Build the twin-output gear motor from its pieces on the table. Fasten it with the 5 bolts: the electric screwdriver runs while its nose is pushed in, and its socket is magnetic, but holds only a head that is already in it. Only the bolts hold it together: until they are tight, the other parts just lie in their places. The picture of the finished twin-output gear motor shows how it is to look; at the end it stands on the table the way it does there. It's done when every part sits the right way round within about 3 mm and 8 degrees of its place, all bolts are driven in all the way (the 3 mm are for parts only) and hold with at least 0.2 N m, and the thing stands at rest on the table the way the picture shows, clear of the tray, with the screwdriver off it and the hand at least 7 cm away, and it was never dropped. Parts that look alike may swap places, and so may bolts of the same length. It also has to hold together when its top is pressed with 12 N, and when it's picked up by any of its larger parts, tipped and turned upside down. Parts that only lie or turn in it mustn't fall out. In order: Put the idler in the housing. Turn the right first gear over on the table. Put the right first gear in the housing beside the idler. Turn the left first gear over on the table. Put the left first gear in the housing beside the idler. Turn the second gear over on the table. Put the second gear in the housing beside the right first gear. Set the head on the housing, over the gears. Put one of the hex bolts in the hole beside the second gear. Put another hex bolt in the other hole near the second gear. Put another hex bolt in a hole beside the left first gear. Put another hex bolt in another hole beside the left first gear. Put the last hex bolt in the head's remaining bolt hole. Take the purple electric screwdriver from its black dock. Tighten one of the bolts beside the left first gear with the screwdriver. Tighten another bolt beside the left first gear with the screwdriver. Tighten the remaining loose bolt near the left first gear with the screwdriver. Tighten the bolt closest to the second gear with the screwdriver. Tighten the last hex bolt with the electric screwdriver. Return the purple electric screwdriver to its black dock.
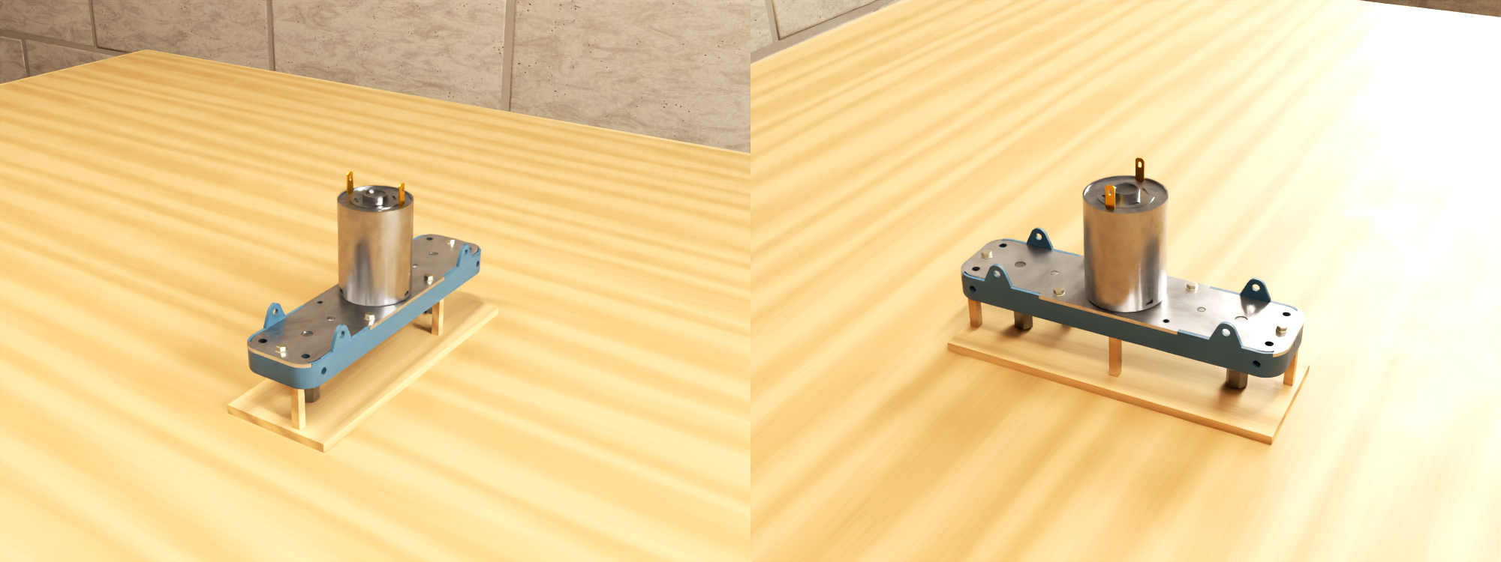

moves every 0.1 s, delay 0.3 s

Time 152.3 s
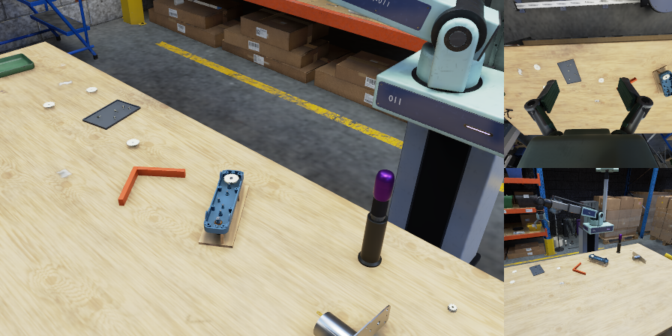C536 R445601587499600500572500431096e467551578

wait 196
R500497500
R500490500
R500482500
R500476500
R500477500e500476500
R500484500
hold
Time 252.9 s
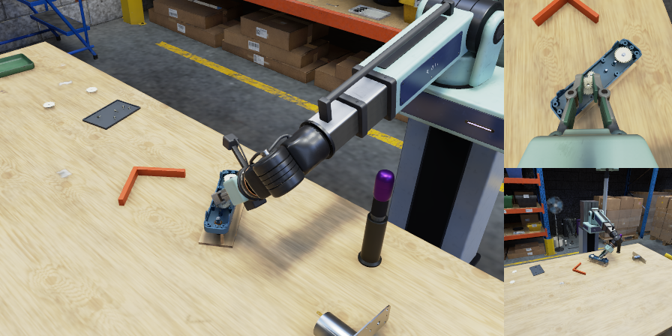C536 R486666458452568556576501564015e531621443

R500502500501500502500
R501502500500500503500
R501502500500500503500
R501502500
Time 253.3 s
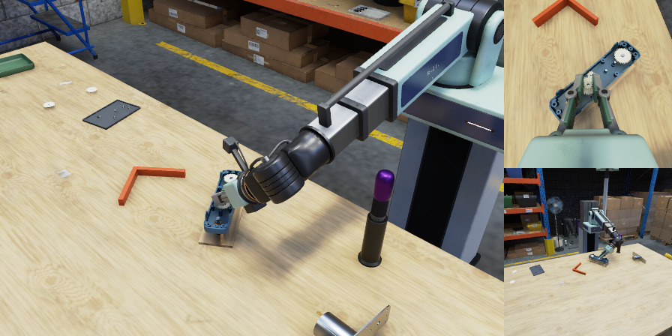C536 R486666458452565559576498564015e531622441

R500503500
R500500500
hold
hold
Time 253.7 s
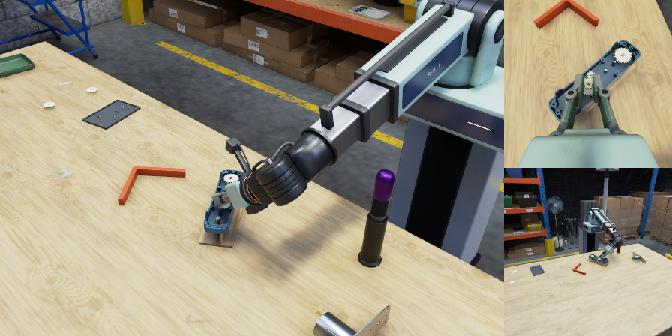C536 R486666458450564559577500564015e532623441

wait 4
R499499500500500499500
hold
R499499500
hold
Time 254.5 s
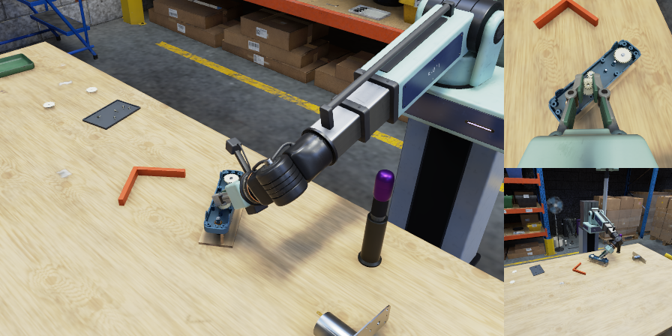C536 R486666458450564559577500564015e532623441

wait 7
R500500500501500500500
R501500500503500502500
R501501499505500503500
R501501499505500503500
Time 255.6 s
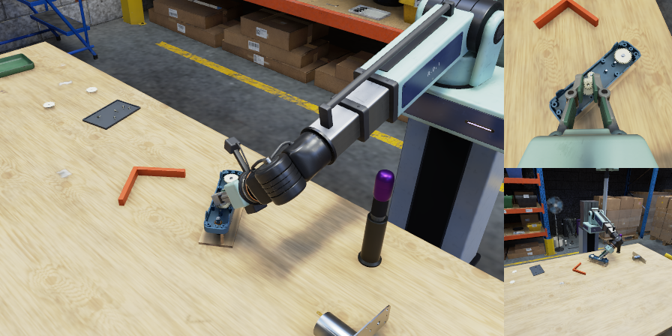C536 R486666458451564559577500564015e531623441

R500502499503500501500
R500502500
hold
R500500500
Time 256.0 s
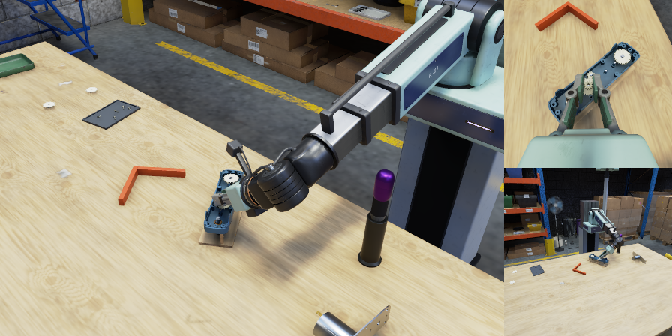C536 R486666458449560562577498564015e532625439

hold
hold
hold
hold
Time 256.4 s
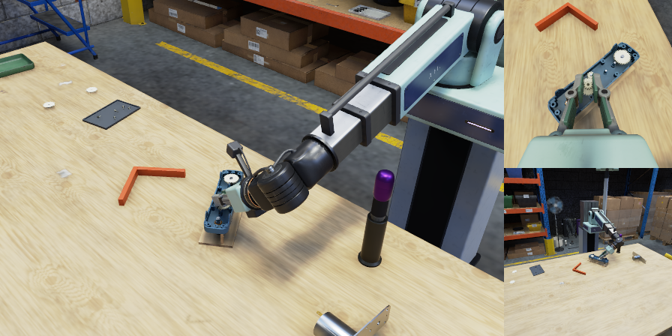C536 R486666458449560562576498564015e532625439

hold
hold
R500499500498500501500
R500499501497500502500
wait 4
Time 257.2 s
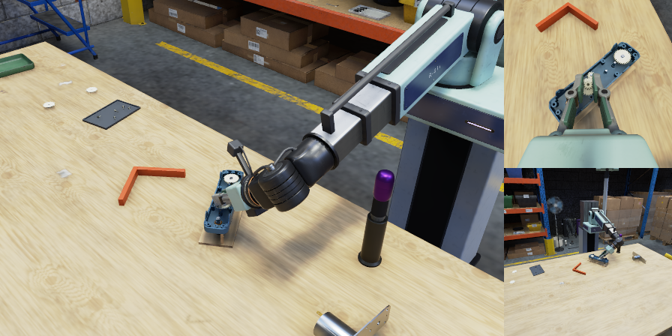C536 R486666458449560561577500564015e532625439

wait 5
R500500500501500501500
R501500499503500502500
R501501499504500503500
R501502499
hold
R500502500
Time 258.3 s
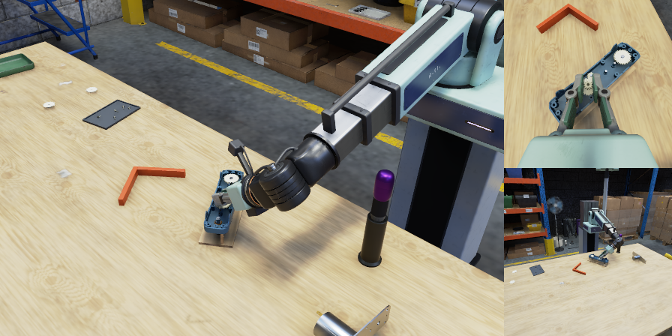C536 R486666458448559561576501564015e533625440

hold
R500500500
hold
hold
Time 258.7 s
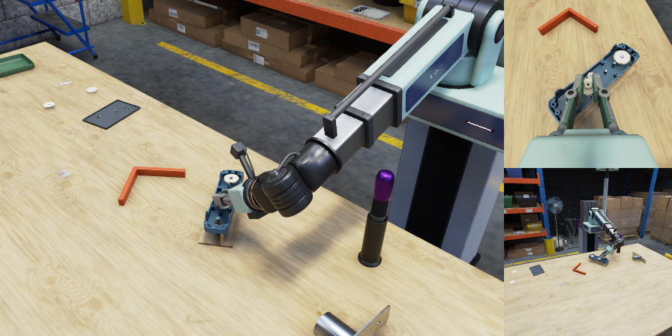C536 R486666458447557563576501564015e534627439

hold
hold
hold
R500499500501500499500
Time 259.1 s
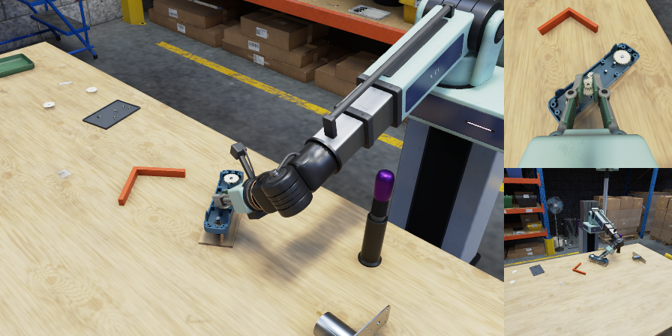C536 R486666458447557563576501564015e534627439

R499499500502500498500
R499499500
R499499500501500498500
hold
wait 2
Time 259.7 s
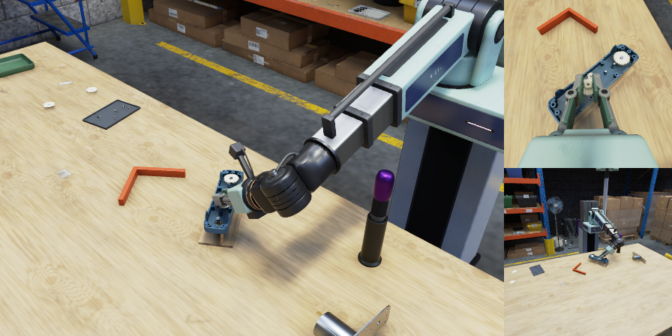C536 R486666458448557564576498564015e533627438

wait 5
R500501500502500502500
R501501499504501504500
R501502499505501505500
R501501499502501503500
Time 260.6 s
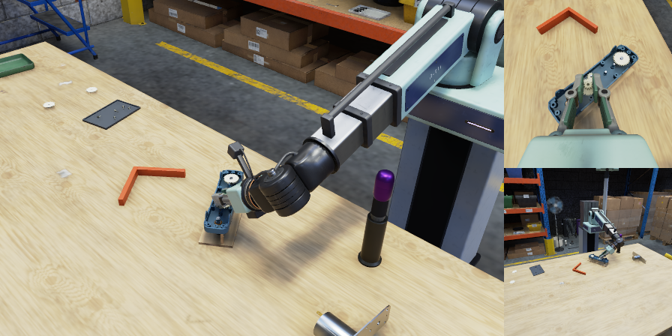C536 R486666458448557564576497564015e533626438

R500501500
R500501500
R500502500
R500503500
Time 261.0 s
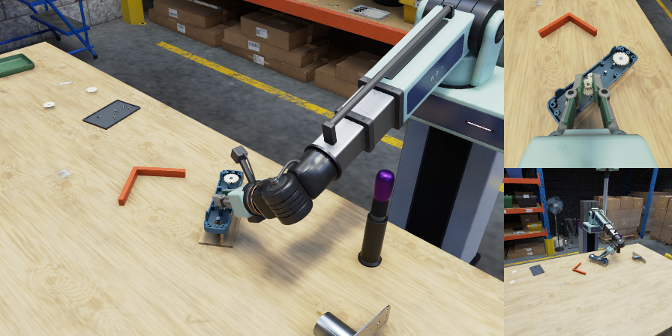C536 R486666457446552566577498564015e534629436

R500500500
hold
hold
hold
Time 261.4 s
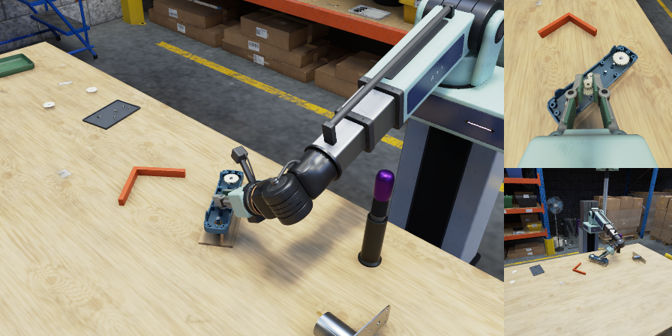C536 R486667457446552566577499564015e533629436

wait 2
R500499500499500501500
R500499501498500502500
hold
R500499501498500501500
hold
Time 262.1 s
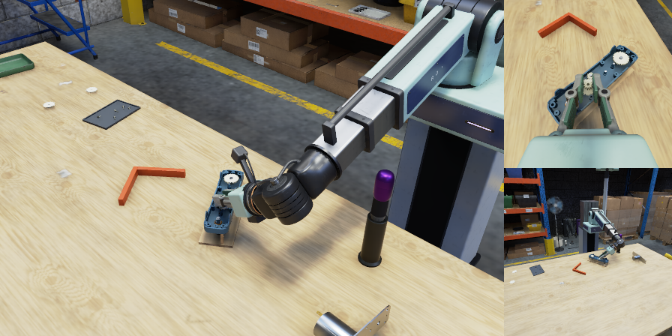C536 R486666457446552566577499564015e534629437

hold
hold
hold
hold
